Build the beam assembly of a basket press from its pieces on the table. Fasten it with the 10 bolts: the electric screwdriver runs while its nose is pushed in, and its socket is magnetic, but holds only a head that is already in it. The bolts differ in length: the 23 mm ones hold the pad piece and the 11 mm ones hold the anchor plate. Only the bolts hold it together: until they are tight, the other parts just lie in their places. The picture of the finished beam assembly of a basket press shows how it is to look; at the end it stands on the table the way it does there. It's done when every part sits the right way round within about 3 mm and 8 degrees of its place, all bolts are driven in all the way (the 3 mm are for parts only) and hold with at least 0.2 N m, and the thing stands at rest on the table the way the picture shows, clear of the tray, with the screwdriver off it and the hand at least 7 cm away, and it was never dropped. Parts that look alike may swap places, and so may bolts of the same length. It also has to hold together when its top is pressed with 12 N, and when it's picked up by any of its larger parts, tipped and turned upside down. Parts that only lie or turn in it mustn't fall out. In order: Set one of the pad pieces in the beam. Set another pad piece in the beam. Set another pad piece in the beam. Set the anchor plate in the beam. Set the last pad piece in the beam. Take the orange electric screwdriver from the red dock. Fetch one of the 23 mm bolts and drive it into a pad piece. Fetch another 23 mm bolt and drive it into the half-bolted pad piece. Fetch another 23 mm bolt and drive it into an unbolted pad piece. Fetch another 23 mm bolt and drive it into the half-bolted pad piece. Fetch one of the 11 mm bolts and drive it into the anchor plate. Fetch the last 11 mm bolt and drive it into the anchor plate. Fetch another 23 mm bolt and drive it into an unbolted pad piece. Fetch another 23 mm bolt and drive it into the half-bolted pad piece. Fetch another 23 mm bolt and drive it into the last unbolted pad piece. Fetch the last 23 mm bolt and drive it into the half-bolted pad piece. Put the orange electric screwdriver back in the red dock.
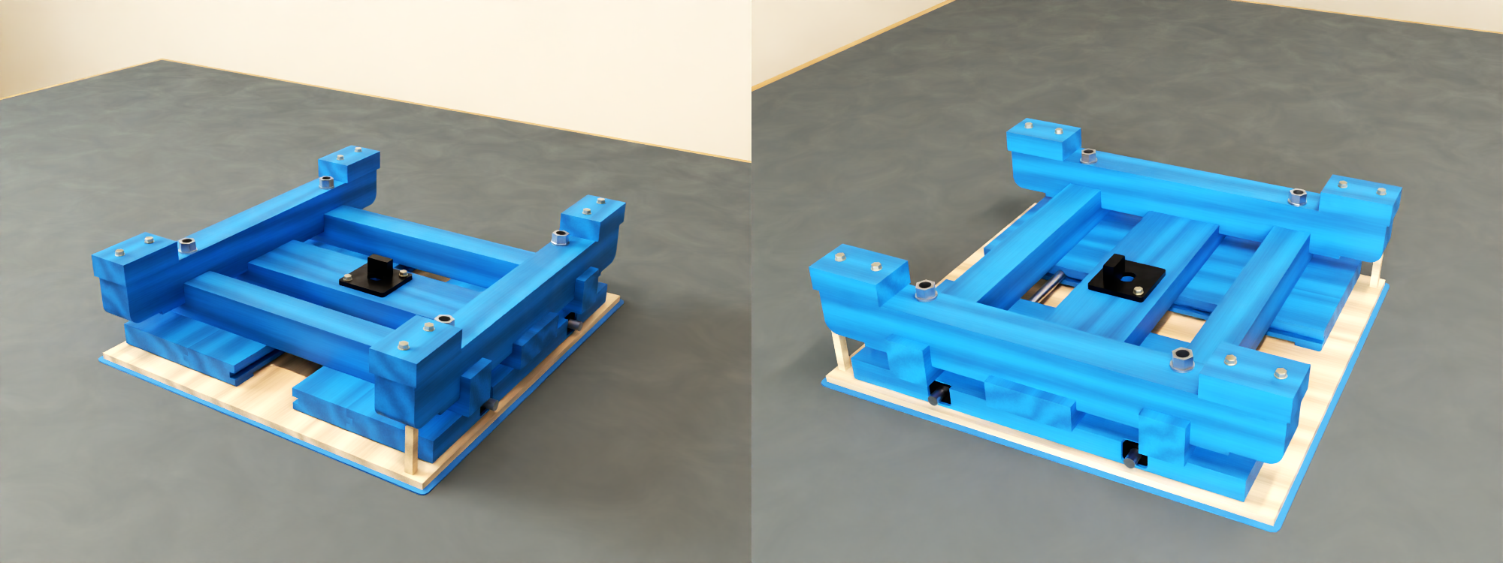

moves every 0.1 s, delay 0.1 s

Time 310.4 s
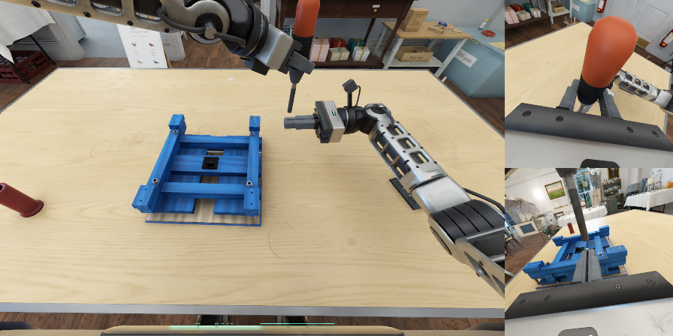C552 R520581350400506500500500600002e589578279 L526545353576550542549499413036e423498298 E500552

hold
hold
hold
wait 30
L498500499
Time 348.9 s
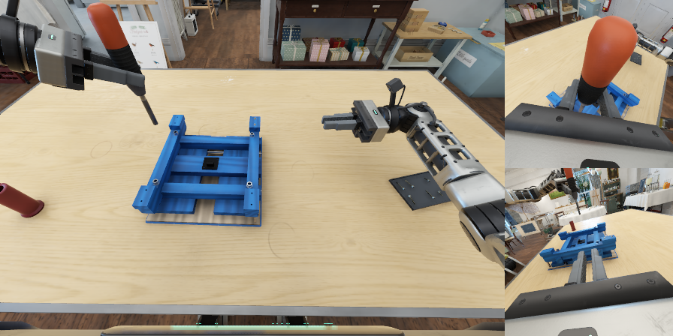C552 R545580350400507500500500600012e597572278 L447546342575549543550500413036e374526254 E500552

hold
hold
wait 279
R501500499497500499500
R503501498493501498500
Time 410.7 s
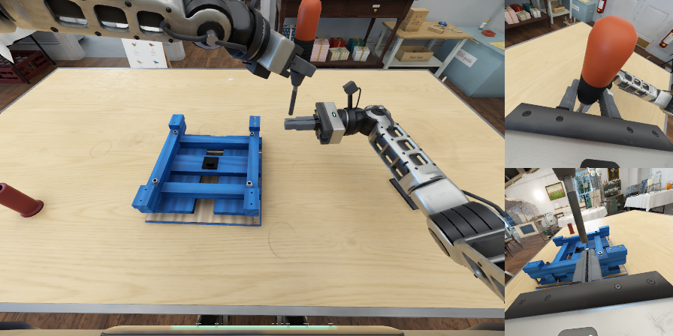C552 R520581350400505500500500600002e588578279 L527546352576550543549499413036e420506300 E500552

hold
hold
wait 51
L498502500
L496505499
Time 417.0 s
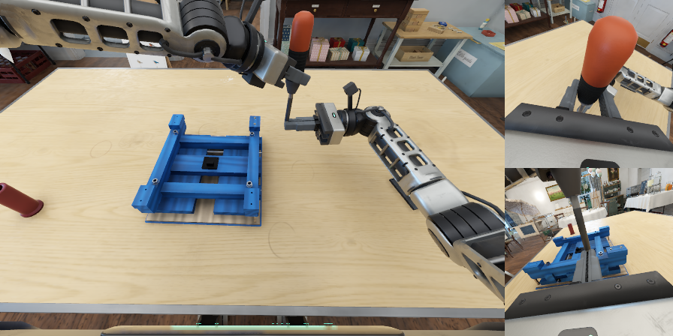C552 R521581350400505500500500600002e588579279 L525551352576549543549499413036e418509300 E500552

R500499500500500501500 L499500499
L500500498
L501501498
hold
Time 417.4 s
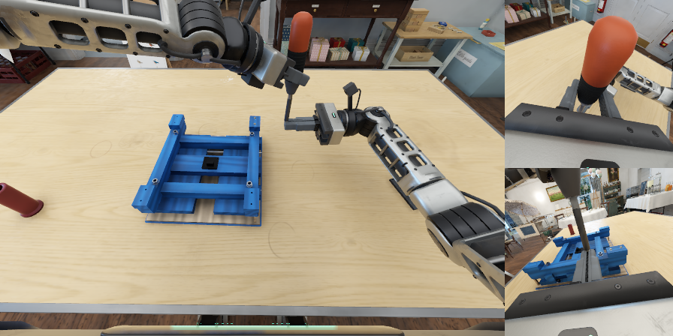C552 R521581350400504500500500600002e588579279 L524551352576549543549499413036e418509300 E500552

L501500500
L501500501
R499499500 L501501501
L500501501
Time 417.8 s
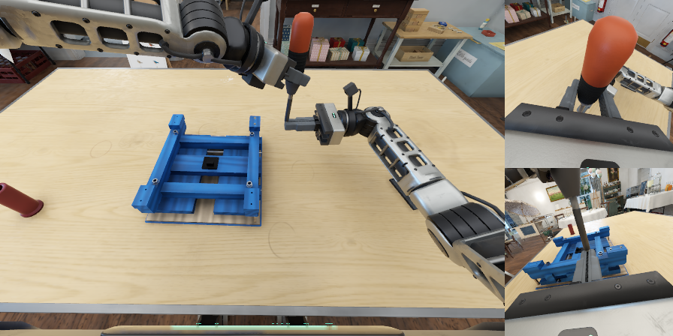C552 R521581350400504500500500600002e588579279 L525551352576550543549500413036e418509300 E500552

hold
L499501500
L500503500e500501500
L501504500
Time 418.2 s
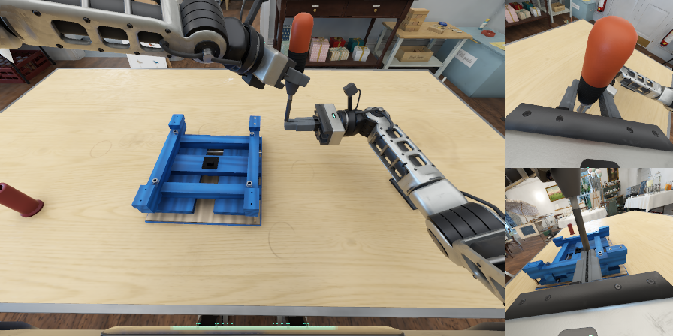C552 R521582350400504500500500600002e588579279 L525551352576550542549499413036e418509300 E500552

L501503500
hold
hold
hold
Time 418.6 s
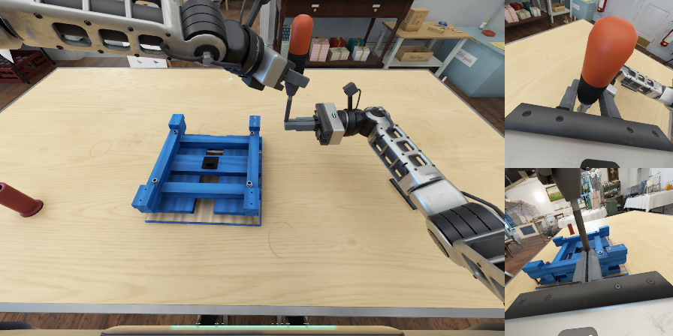C552 R521581350400505500500500600002e588579279 L525552352576550543549500413036e418509300 E500552

L501499500
L500497500
hold
L501499500
hold
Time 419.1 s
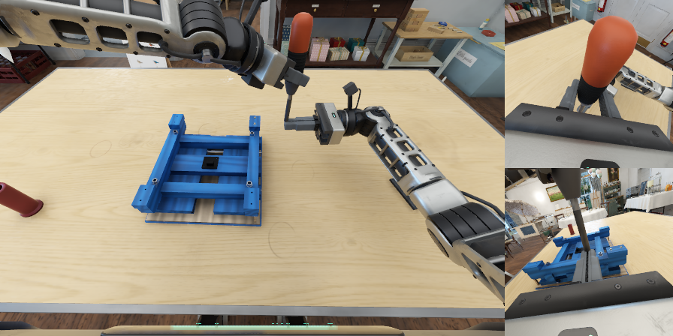C552 R520581350400504500500500600002e588579279 L524551352576550543549499413036e418508300 E500552

hold
hold
hold
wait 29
R500500500500500500515
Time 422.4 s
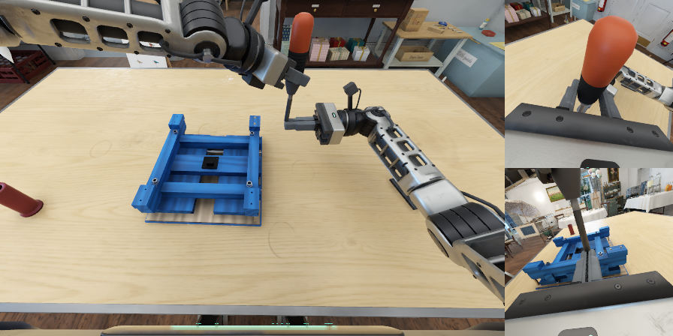C552 R521581350400504500500500600002e588579279 L525551352575550543549500413036e419508300 E500552

R500500500500500500510 L500499500
L500498500
hold
hold
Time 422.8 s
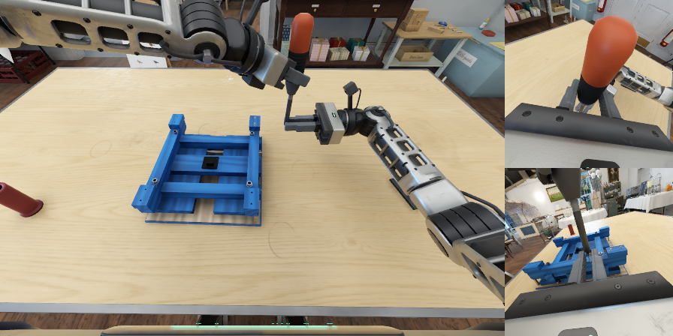C552 R520581350400504500500500600012e588579279 L525551352576550542549499413036e419508300 E500552

R504500500
R508500500 L499498500
R512500500499500499500 L498496500
R515500499496500498500 L494494501
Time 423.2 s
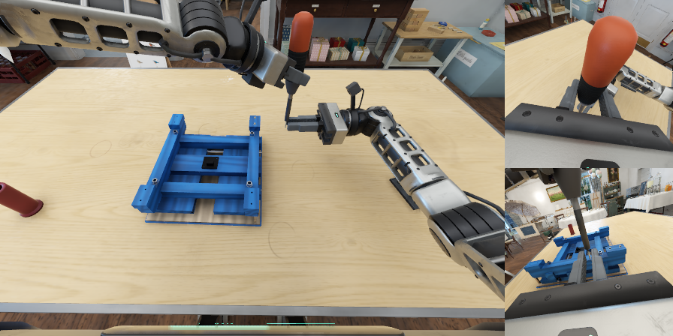C552 R523581350400504500500500600012e589578279 L525551352576550543549499413036e418508300 E500552

R519500497491501497500 L488493504
R522500495486502496500 L481493506e487495493
R523502494481502494500 L473493508
R522502493476503492500 L465493509500499500500
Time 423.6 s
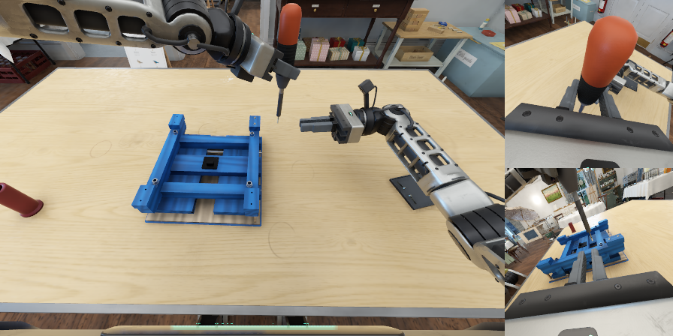C552 R532581349400510501502517599012e594576277 L518548354576549543549500413036e415507298 E500552

R522502493471505490500 L459494511
R522503492469506490500 L456495512
R522503491468508490500 L454497514
R522503491468509489500 L453498514
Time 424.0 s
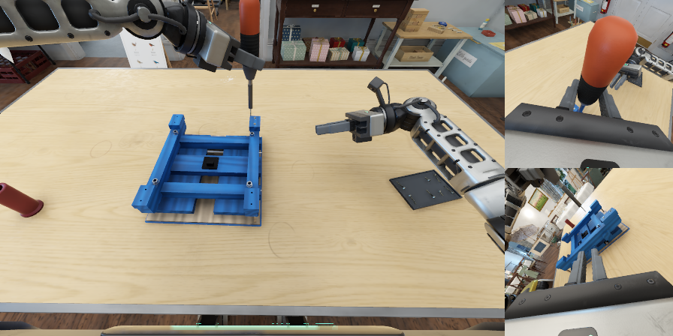C552 R542583345403525501516557581012e603570274 L499546359575550543550499414036e402513293 E500552

R522503491469511489500 L454499514
R523504491469512489500 L456501513
R523505491469513489500 L456502513
R522505492470515489500 L456502513
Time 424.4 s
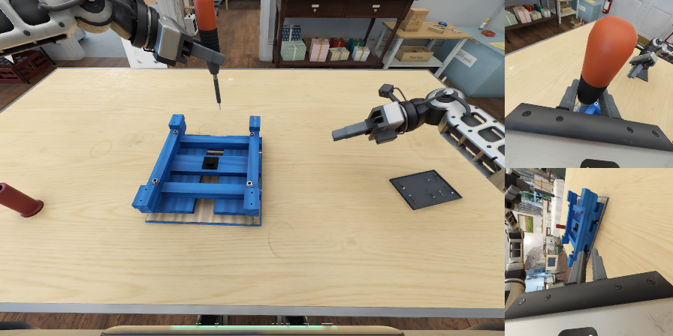C552 R552584342410543501539582542012e612563270 L479547365575550543550499413036e393522286 E500552

R522506492471516490500 L455503514
R522506491472517490500 L456505514
R522505490473518489500 L458507513
R523505491474520489500 L462508512e497505496
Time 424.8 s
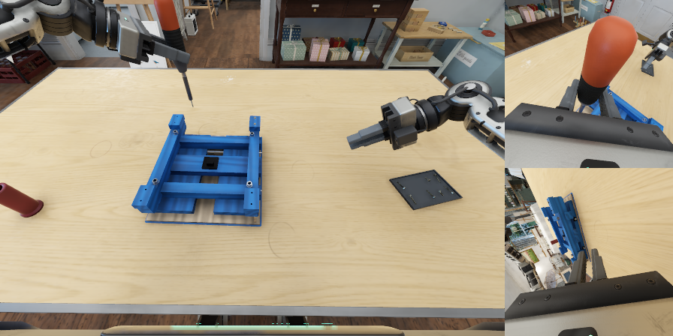C552 R562587338418558501557582492012e618556267 L459549371575549543550499413036e388527282 E500552

R524506492474521489500 L469508510
R524507492475522489500 L478509508
R523507492476523489500 L486511506500499500500
R523505492478524489500 L492509504
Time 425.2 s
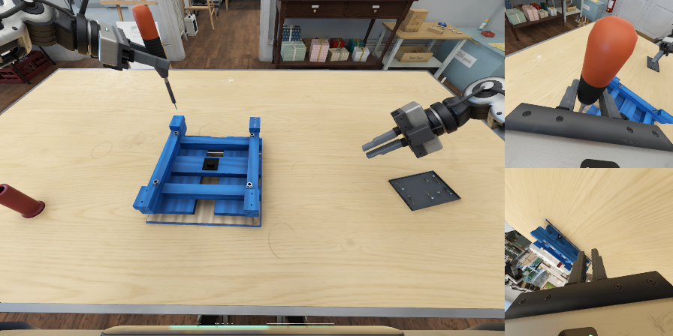C552 R572591334430572501559558444012e622550263 L446554375575549543550499414036e388531281 E500552

R524506491479525489500 L496508501
R524506491480526490500 L499506500
R524506492480527490500 L500504500
R523507492482528489500
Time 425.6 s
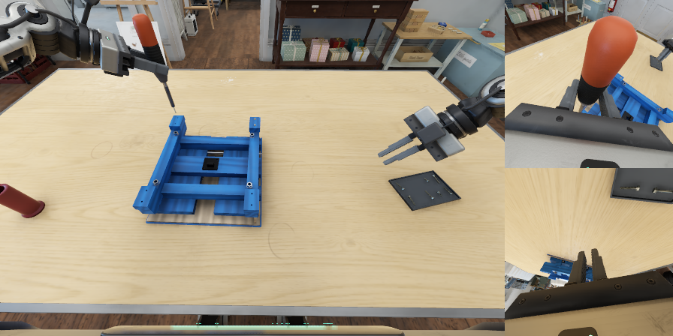C552 R583594331444583501536526411012e625545259 L445558376575549544551499414036e388533281 E500552

R523507491483529489500 L500500499
R524506491484529489500
R524506492486530489500
R524507493487530489500
